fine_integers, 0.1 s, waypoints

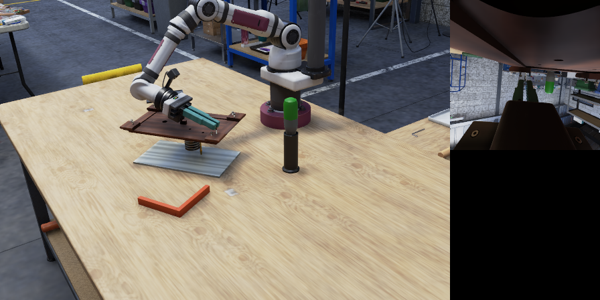R 382 178 153, -42 86 -29, -90 -44 -1, 6. Camera 957 1205 667, -45 -77 -45, -84 53 -6
38182,17761,15257,-17929,11137,13266,604

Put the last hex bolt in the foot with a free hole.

38162,17787,15037,-17924,11139,13272,3
